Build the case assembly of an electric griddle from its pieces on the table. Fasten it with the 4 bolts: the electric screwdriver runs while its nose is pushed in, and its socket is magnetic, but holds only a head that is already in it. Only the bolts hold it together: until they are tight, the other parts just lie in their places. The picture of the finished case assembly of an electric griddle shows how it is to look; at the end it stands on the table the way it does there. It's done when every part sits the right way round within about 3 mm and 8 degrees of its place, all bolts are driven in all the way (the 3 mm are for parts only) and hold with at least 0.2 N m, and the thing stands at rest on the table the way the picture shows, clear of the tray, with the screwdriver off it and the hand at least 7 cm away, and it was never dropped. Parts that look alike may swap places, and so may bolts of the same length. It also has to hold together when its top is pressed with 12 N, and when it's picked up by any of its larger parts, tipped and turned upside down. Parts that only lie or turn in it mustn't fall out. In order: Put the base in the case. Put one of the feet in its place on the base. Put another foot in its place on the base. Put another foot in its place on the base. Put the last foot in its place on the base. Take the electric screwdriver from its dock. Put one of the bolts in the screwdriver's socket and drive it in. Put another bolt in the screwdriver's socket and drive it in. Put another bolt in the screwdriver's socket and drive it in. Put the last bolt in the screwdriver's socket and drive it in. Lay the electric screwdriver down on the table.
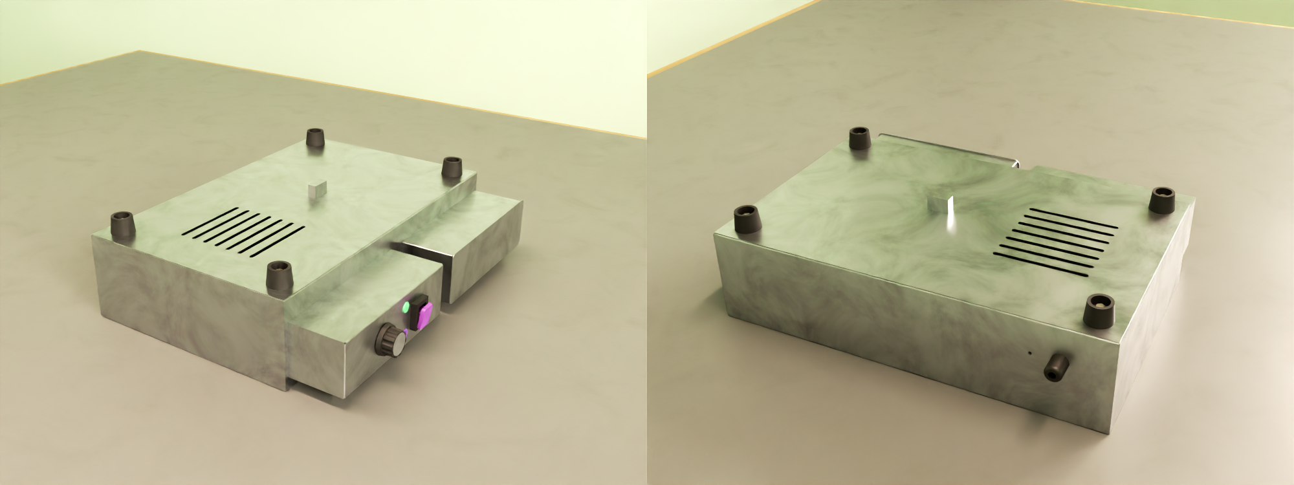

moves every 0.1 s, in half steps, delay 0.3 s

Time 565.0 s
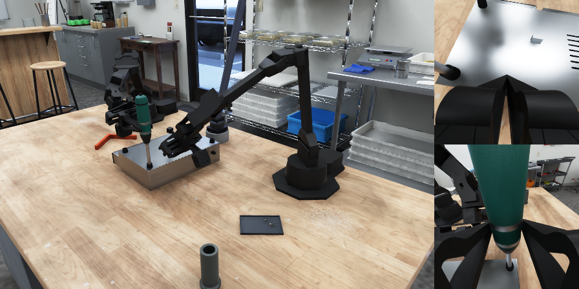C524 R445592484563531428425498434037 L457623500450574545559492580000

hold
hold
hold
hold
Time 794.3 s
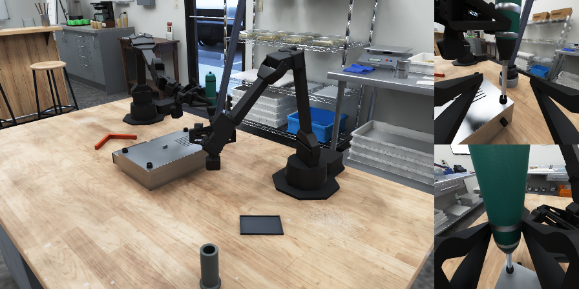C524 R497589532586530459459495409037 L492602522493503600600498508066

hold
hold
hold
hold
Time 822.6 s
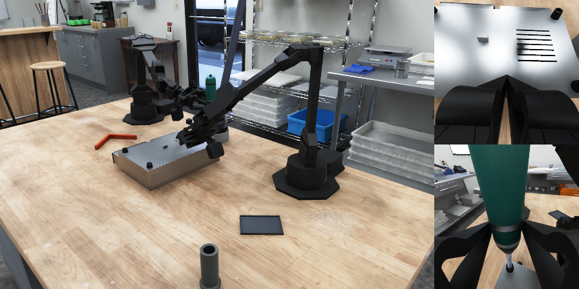C524 R497591532586530459459496409037 L472621515456574551571493570000

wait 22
L496498502500500502500
L496500502500500500500
L496502502
L496502502500500500500
L496502502500500500500
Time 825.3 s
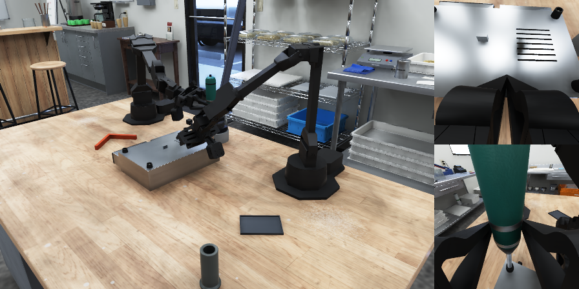C524 R497591532586530459459496409037 L472622515456574551571493570000

L496504500500500500500
L498506500500500498500
L498512498
L502516496498502496500
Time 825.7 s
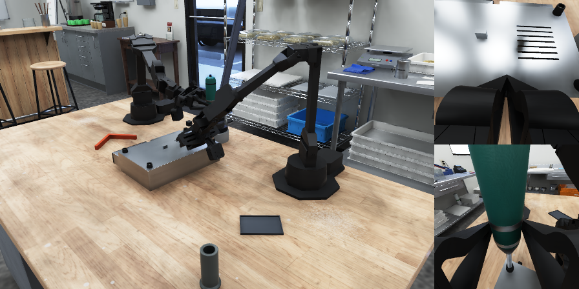C524 R497591532586530459459496409037 L472623515457575551571492570000

L504522496496502494500
L506526494
R498464502 L508530495497502492500
R498474502496502498500
R500484504498502498500
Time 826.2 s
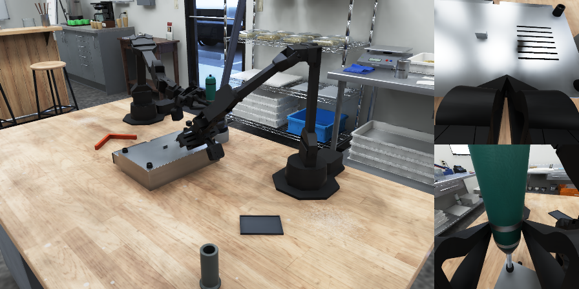C524 R497591532586530459459496409037 L472623515458575551571492570000

R500496502500500500500
R500506502500500502500
R502516500502500502500
R504522500504500504500
R504522500
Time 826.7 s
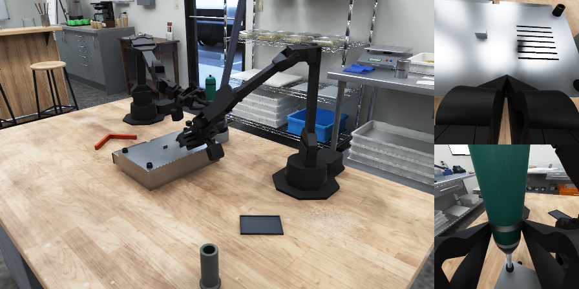C524 R497592531586530459458496409037 L472623515458575551571492570000

hold
R504518502
hold
R504516502
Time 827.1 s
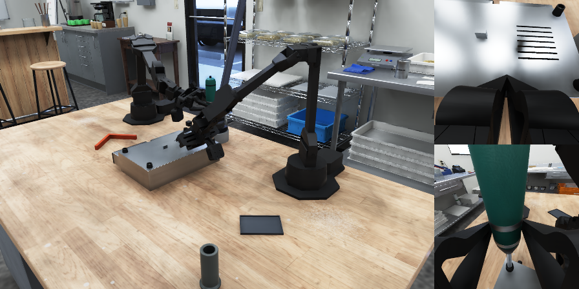C524 R497592531586530459457497410037 L472623515458575551571492570000

hold
R504516502
hold
hold
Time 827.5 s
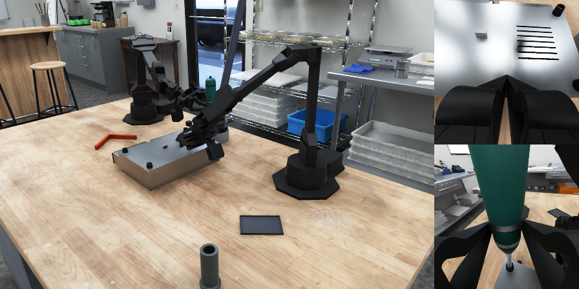C524 R497593531586531458457497410037 L472623515458575551571492570000

R504510502502498502500
R504496502498498500500
R504480502496498498500
R504464502494498496500
